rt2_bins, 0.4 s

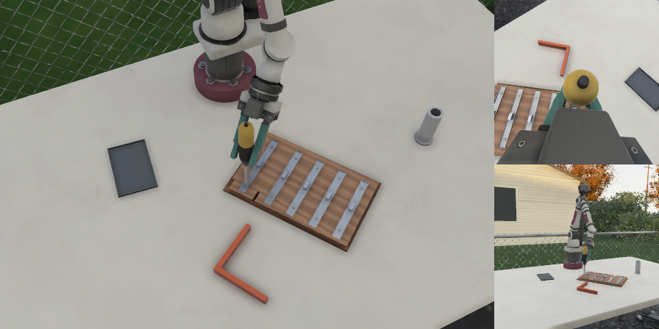R 354 -104 149, 38 -49 -79, -79 -62 0, 33. Camera 942 -367 1071, -51 23 -83, 42 91 0

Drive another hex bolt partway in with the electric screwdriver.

0 128 128 133 128 128 128 255
